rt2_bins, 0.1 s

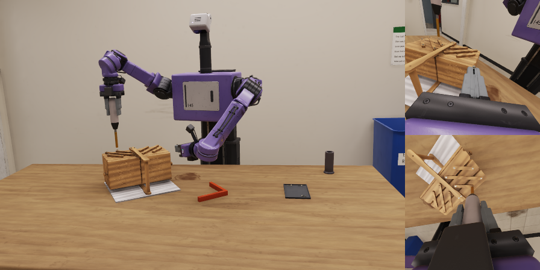R 531 -244 1085, 0 0 -100, 26 -97 0, 36. L 514 59 937, -50 -85 -15, -87 50 0, 2. Base. Camera 1859 765 1324, -89 -39 -21, -40 92 -4

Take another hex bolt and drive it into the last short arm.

0 128 128 126 128 128 128 251 128 128 128 128 128 128 255 128 128 128
